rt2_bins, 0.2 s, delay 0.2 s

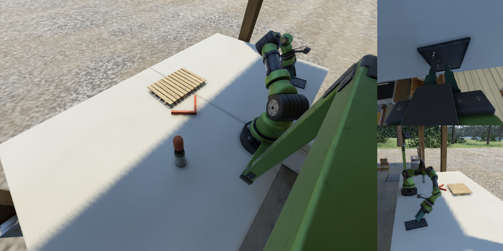R 47 -550 801, -63 -6 -77, 10 -99 0, 24. Camera 29 445 1297, 40 -44 -80, -74 -67 0

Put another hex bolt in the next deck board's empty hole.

0 130 129 129 126 152 128 181
